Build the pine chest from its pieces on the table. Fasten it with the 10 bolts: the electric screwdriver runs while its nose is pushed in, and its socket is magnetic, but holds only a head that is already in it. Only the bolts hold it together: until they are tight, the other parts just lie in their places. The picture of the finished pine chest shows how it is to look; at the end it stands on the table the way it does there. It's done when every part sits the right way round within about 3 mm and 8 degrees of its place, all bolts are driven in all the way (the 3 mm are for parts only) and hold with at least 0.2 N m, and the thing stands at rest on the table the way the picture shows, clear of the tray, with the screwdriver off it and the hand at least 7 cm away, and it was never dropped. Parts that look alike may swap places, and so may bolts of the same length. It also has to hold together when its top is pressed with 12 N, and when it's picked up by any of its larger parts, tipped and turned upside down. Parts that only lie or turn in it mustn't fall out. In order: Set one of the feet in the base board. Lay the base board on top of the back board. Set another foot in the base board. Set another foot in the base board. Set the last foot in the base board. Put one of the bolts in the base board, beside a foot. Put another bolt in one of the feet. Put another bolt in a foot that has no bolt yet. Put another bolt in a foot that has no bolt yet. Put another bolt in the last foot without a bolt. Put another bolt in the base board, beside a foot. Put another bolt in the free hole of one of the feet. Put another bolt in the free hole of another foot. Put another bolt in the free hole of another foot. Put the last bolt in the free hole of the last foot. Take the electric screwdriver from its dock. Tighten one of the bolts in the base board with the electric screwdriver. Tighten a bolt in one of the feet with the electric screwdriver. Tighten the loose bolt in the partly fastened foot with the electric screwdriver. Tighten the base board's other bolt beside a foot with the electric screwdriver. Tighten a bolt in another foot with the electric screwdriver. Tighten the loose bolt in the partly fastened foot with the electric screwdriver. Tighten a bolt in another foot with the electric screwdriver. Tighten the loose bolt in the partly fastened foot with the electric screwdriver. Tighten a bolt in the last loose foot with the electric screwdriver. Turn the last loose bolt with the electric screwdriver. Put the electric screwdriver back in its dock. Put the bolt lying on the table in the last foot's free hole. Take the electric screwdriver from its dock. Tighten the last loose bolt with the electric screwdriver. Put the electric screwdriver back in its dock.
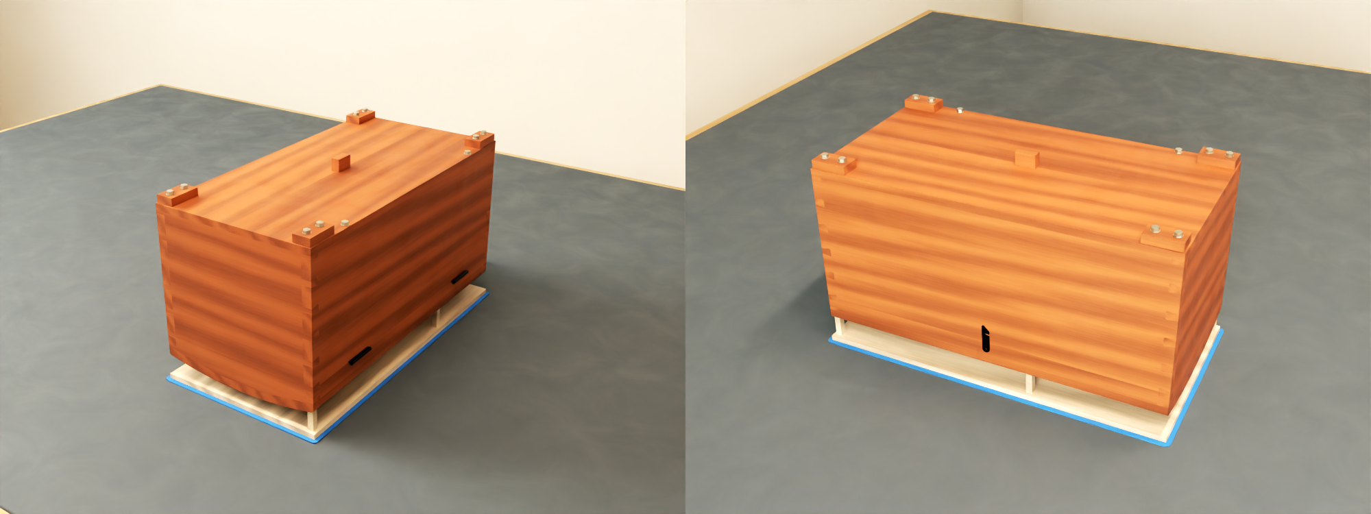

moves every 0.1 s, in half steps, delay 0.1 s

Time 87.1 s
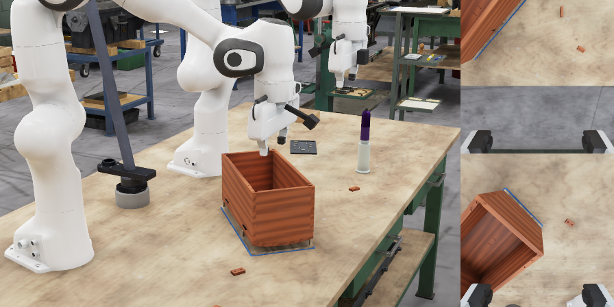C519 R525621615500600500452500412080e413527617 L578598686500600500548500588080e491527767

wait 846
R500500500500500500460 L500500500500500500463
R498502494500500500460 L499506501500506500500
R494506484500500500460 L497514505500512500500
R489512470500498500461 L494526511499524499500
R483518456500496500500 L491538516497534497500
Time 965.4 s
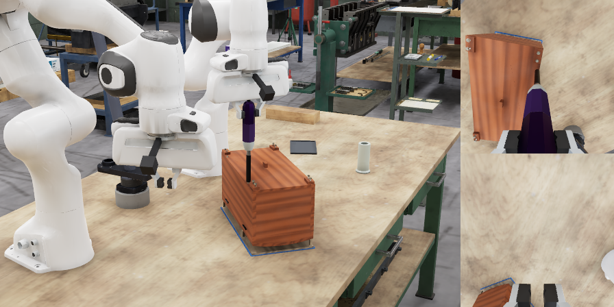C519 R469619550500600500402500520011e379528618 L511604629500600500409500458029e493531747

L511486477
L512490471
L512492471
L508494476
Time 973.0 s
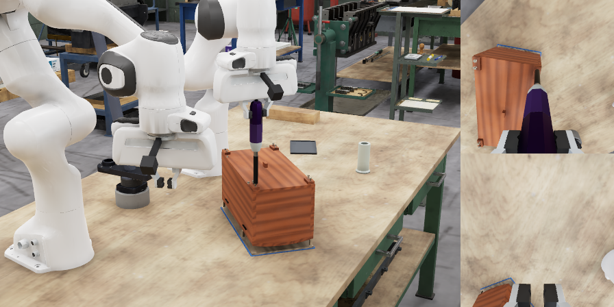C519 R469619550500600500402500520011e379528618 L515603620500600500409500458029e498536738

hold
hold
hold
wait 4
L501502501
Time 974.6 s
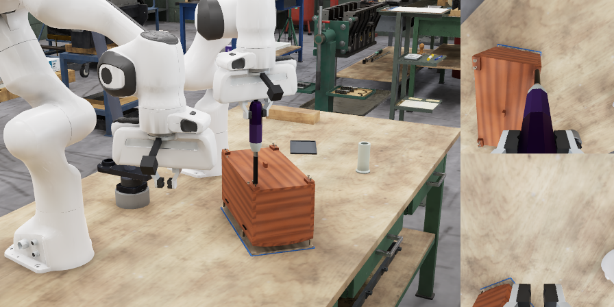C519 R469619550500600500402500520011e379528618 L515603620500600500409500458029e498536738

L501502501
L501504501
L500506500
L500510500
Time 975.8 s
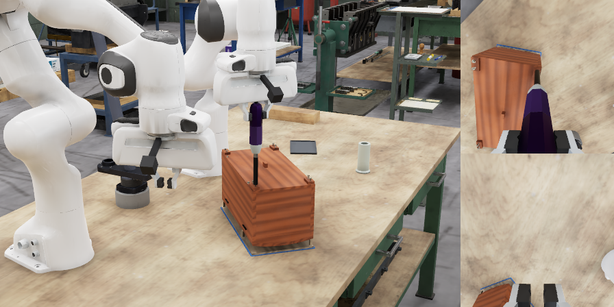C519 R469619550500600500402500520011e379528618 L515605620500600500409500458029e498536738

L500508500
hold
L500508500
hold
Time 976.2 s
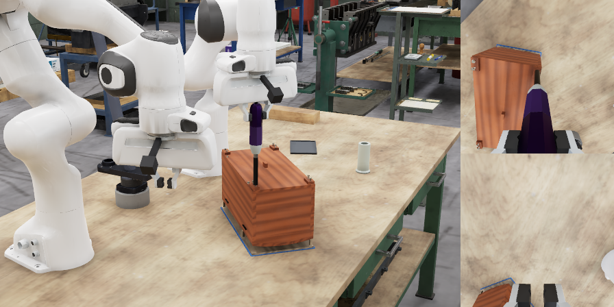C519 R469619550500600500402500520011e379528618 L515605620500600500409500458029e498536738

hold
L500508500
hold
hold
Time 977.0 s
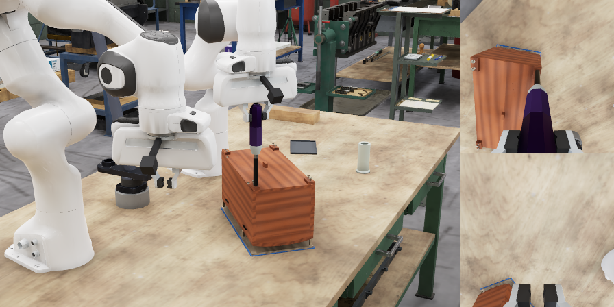C519 R469619550500600500402500520011e379528618 L515605620500600500409500458029e498536738

L500508500
hold
L500508500
hold
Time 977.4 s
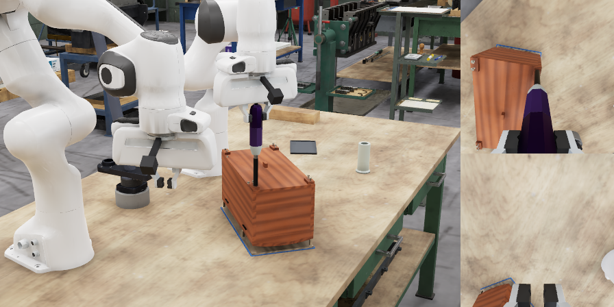C519 R469619550500600500402500520011e379528618 L515606620500600500409500458029e498536738

hold
hold
L500508500
hold
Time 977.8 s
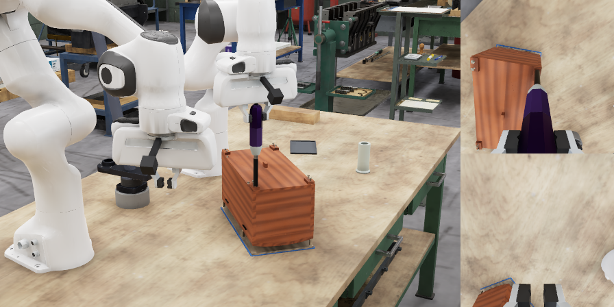C519 R469619550500600500402500520011e379528618 L515606620500600500409500458029e498536738

hold
hold
hold
L500508500
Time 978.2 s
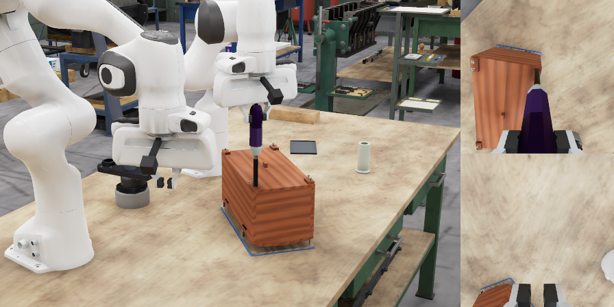C519 R469619550500600500402500520011e379528618 L515606620500600500409500458029e498536738

hold
hold
hold
hold
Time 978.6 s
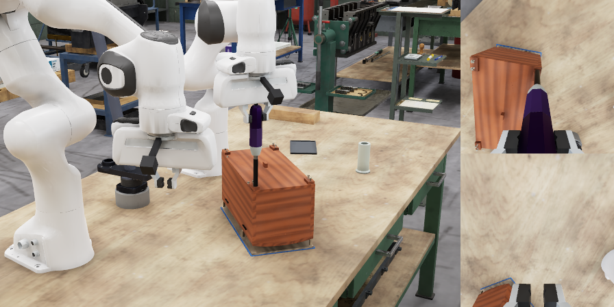C519 R469619550500600500402500520011e379528618 L515606620500600500409500458029e498536738

hold
hold
hold
hold
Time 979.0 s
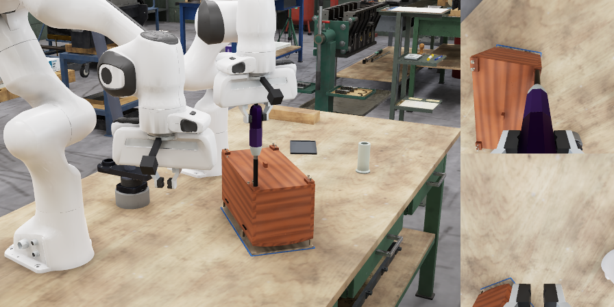C519 R469619550500600500402500520011e379528618 L515606620500600500409500458029e498536738

hold
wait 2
L500504500
L500498500
L500500500
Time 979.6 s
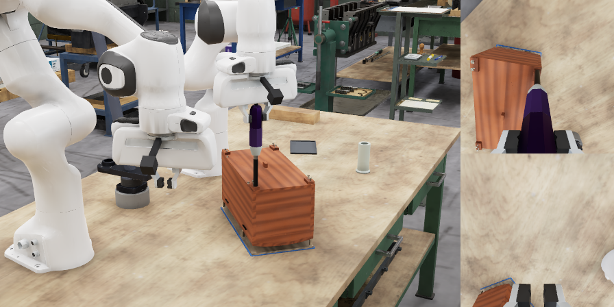C519 R469619550500600500402500520011e379528618 L515606620500600500409500458029e498536738

L500510500
L501512499
L501510499
L500506500
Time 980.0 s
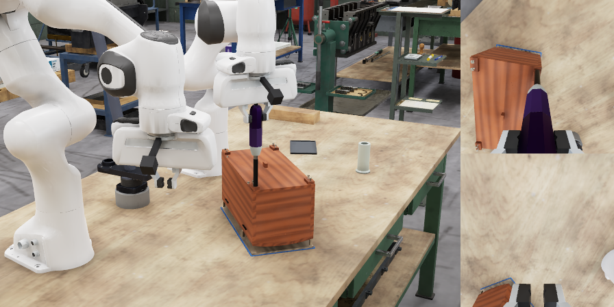C519 R469619550500600500402500520011e379528618 L515606620500600500410500457029e498536738

L500504500
L500498500
L500490500
L498484504
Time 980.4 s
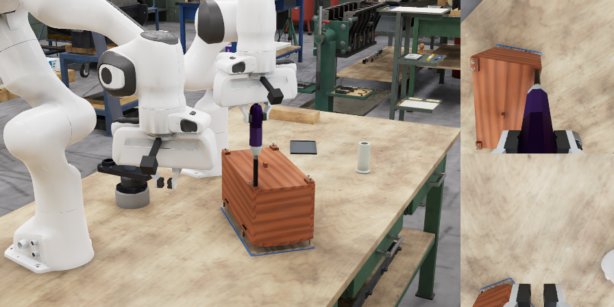C519 R469619550500600500402500520011e379528618 L515605620500600500409500458029e498536738

L495478510
L493474517
L493482522
L496490522
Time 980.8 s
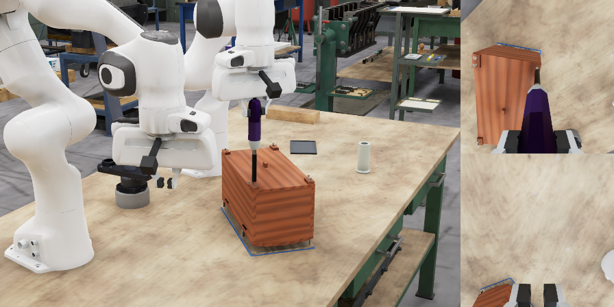C519 R469619550500600500402500520011e379528618 L514602622500600500409500458029e496534741

L496492517
L497496508
hold
hold
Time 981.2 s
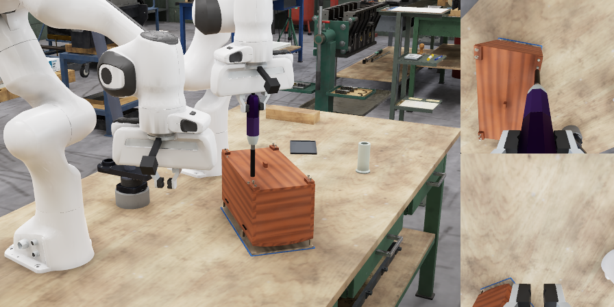C519 R469619550500600500402500520011e379528618 L514601625500600500409500458029e495533743

hold
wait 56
L501500499
L503502497
L503504495
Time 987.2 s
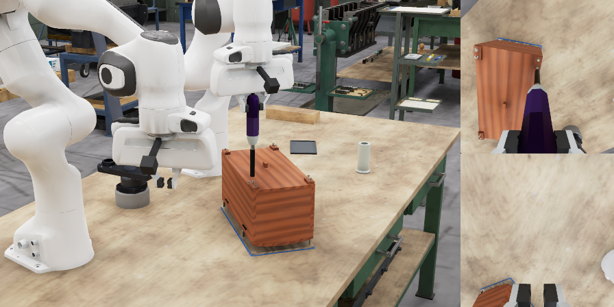C519 R469619550500600500402500520011e379528618 L514601625500600500409500458029e495533743

L502504493
L500504494
L500504497
L499504499
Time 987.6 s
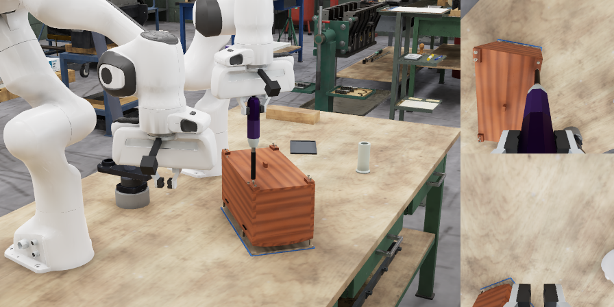C519 R469619550500600500402500520011e379528618 L514602624500600500409500458029e496534742

L500504500
L500504500
hold
L500502500
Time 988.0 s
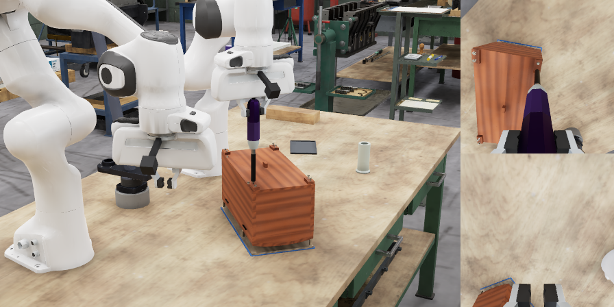C519 R469619550500600500402500520011e379528618 L514603624500600500409500458029e496534742

hold
hold
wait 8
L501502499
hold
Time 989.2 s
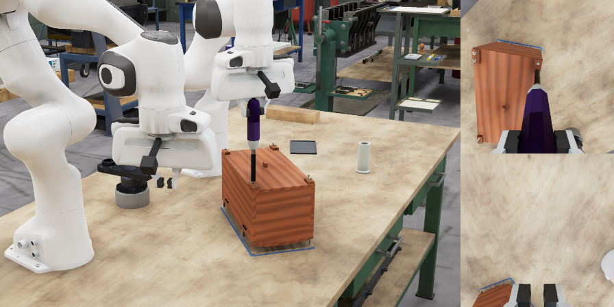C519 R469619550500600500402500520011e379528618 L514603624500600500409500458029e496534742

hold
L501502501
L501502504
L498502504
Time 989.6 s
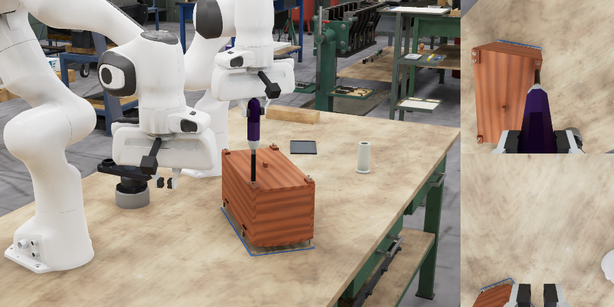C519 R469619550500600500402500520011e379528618 L514603624500600499409500458029e496534742

L497502500
L496502498
L499502496
L500502497
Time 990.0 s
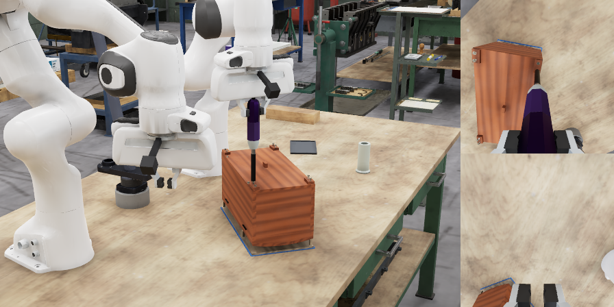C519 R469619550500600500402500520011e379528618 L514603624501600500409501458029e496534742

L503502500
hold
L501504501
hold
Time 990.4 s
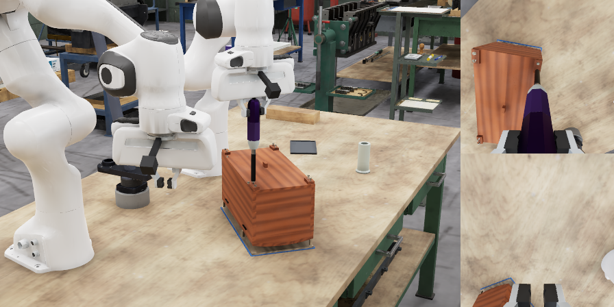C519 R469619550500600500402500520011e379528618 L514603624500600500409500458029e496534742

L500506500
L501510499
L501512499
L501510501
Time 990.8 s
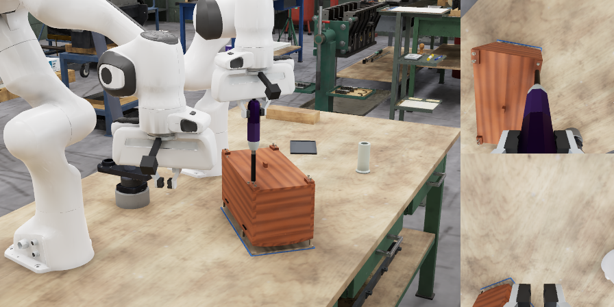C519 R469619550500600500402500520011e379528618 L514604624500600500409500458029e496534741

L501508501
L500508500
hold
hold
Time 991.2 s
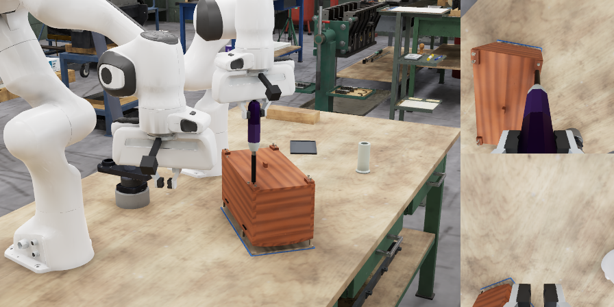C519 R469619550500600500402500520011e379528618 L514605624500600500409500458028e496534741

L500508500
hold
hold
hold
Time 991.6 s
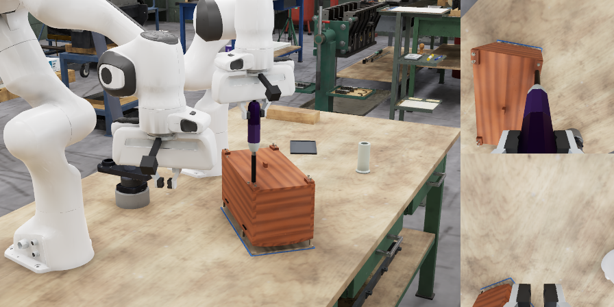C519 R469619550500600500402500520011e379528618 L514605624500600500409500458028e496534741

L500508500
hold
L500508500
hold
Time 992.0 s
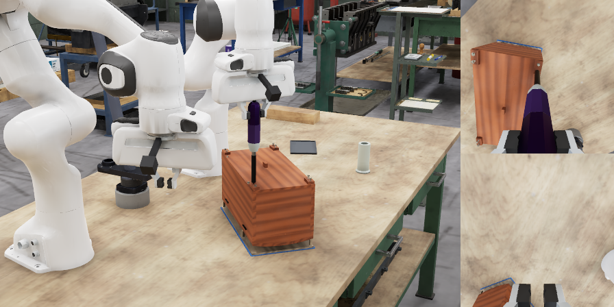C519 R469619550500600500402500520011e379528618 L514605624500600500409500458028e496534741

L500508500
hold
L500508500
L499508501
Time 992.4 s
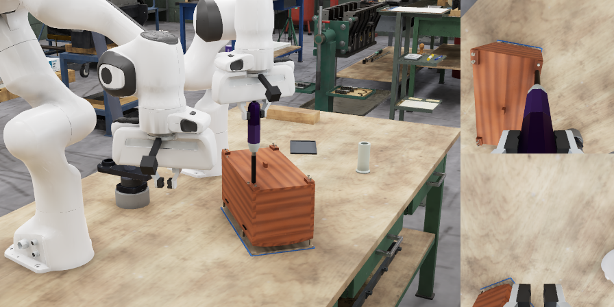C519 R469619550500600500402500520011e379528618 L514605624500600500409500458028e496534741

hold
L500508500
hold
hold
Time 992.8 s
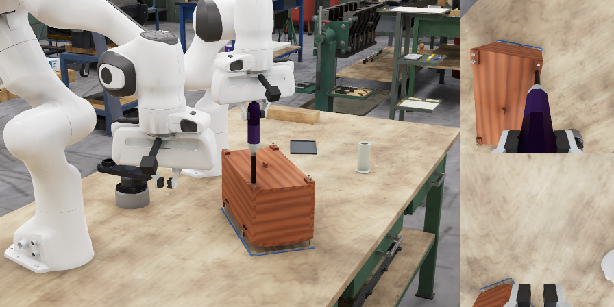C519 R469619550500600500402500520011e379528618 L514605624500600500409500458028e496534741

hold
L500508500
hold
L499510501
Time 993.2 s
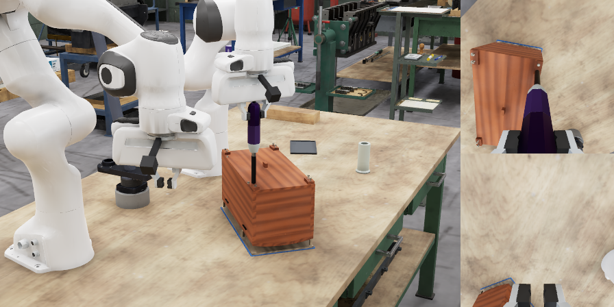C519 R469619550500600500402500520011e379528618 L514605624500600500409500458028e496534741

hold
hold
L500508500
hold
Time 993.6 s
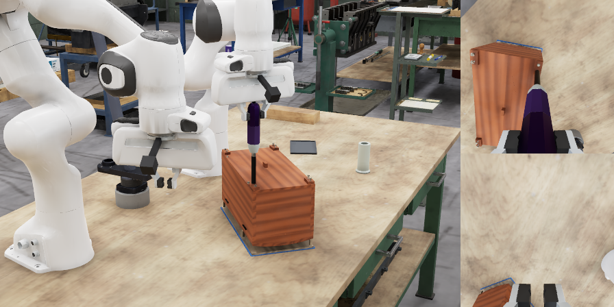C519 R469619550500600500402500520011e379528618 L514606624501600500409500458028e496534741

hold
hold
L500508500
hold
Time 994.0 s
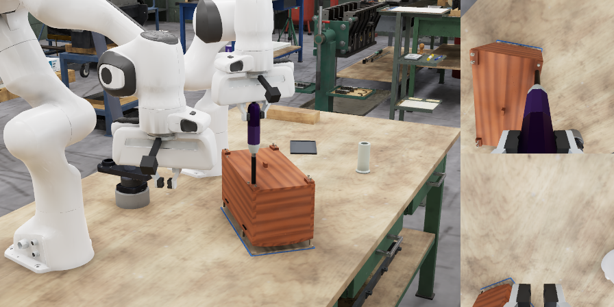C519 R469619550500600500402500520011e379528618 L514606624500600500409500458028e496534741

L500508500
hold
hold
L500508500
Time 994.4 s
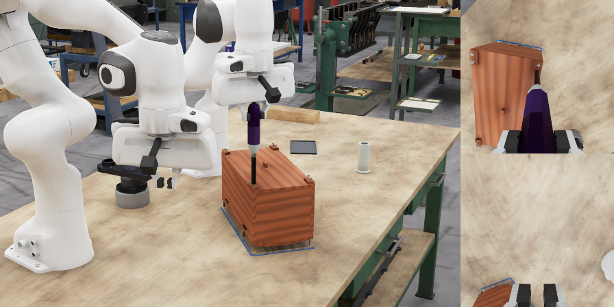C519 R469619550500600500402500520011e379528618 L514606624500600500410500457029e496534741

hold
hold
hold
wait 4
L500502500
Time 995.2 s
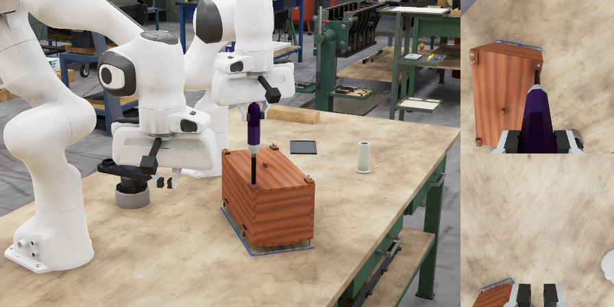C519 R469619550500600500402500520011e379528618 L514606624500600500409500458029e496534741

L500498500
L500502500
L500510500
L500512500
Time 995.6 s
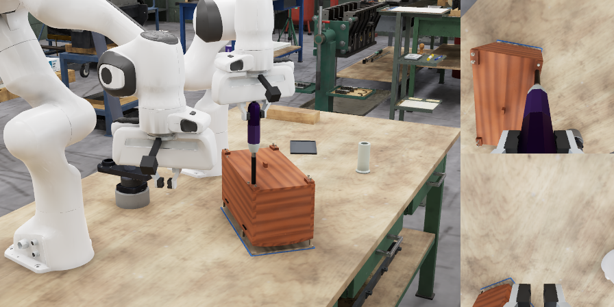C519 R469619550500600500402500520011e379528618 L514605624500600500409500458029e496534741

hold
L500506500
L500502500
L500496500
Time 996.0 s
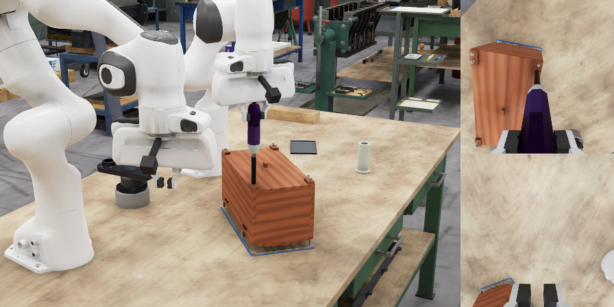C519 R469619550500600500402500520011e379528618 L514606624500600500409500458029e496534741

L500490500
L498486504
L497478511
L490476519
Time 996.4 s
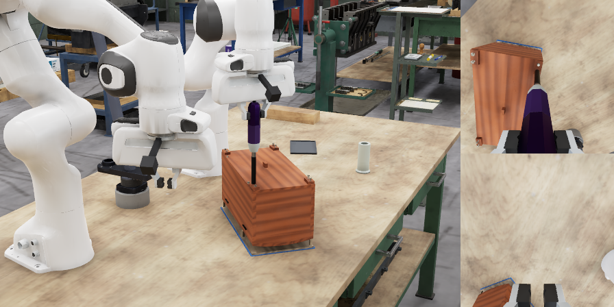C519 R469619550500600500402500520011e379528618 L514604624500600499409500458029e495533743

L489486523
L489492526
L489492526
L490494519
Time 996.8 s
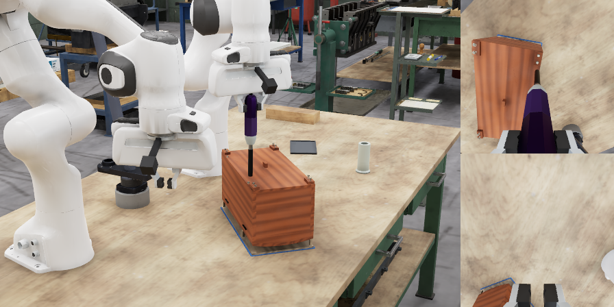C519 R469619550500600500402500520011e379528618 L512601629500600500409500458029e492531748

L494496514
hold
hold
hold
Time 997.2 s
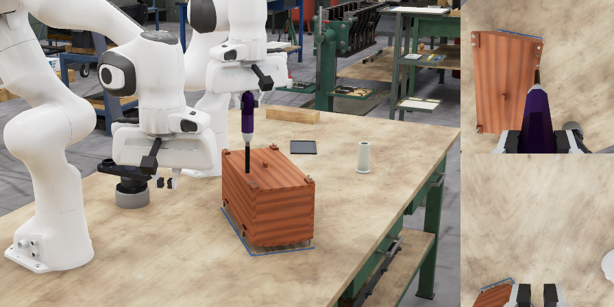C519 R469619550500600500402500520011e379528618 L511601632500600500409500458029e491530749

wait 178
L500496500500498500500
L503492500500494500500
L513488499500484500500
L526486499500474500500
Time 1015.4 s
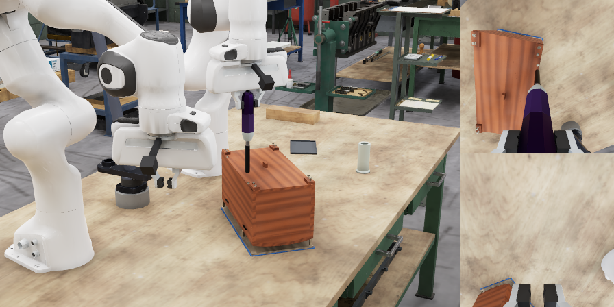C519 R469619550500600500402500520011e379528618 L511600632500600500411500455029e491530749

L543484497500462500500
L557480495500452500500
L573482494500444500500
L584488492499436501500
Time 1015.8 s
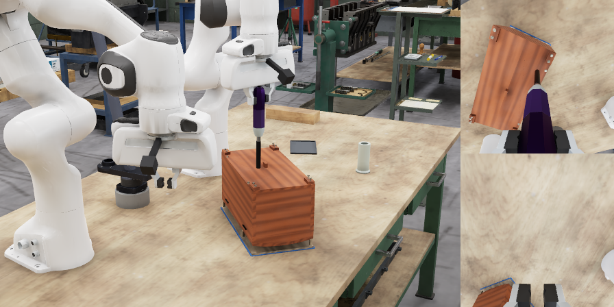C519 R469619550500600500402500520011e379528618 L521597631500600500429500430029e495532747

L588496494499432501500
L585502494500436500500
L574508496500442497500
L558514496499452499500
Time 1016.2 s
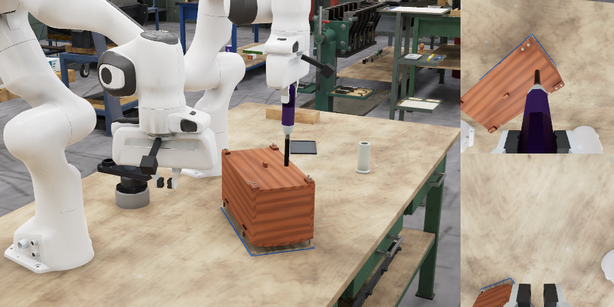C519 R469619550500600500402500520011e379528618 L539596629500600500470500405029e501535742

L541516498499462499500
L526516499500472500500
L514512498500482500500
L507506499500490500500
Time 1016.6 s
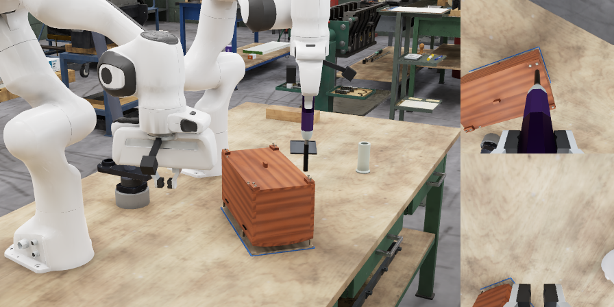C519 R469619550500600500402500520011e379528618 L547600629500600500496500400029e503536740

L501502499
hold
hold
hold
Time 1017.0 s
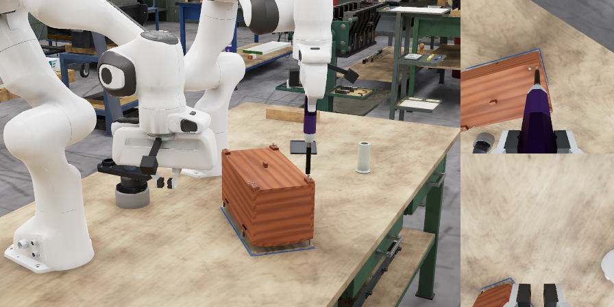C519 R469619550500600500402500520011e379528618 L548601629500600500499500400029e504536740

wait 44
L501500501
L503502500
L506504500
L508504500
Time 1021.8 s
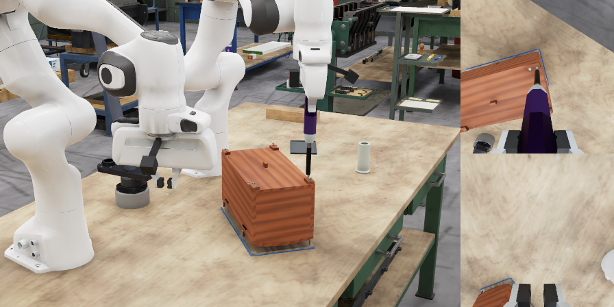C519 R469619550500600500402500520011e379528618 L548601629500600500499500400029e504536740

L508504500
L506504500
L503506500
L503506500
